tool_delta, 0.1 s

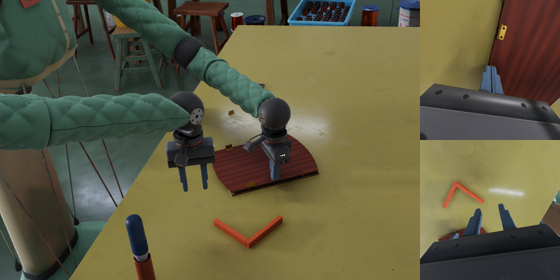R -102 723 937, 0 100 0, -100 0 -7, 38. L 115 860 1132, -1 100 0, -27 0 96, 0. Camera 1655, -5 54 84, 100 9 0

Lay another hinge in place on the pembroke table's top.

L500500501500500500514
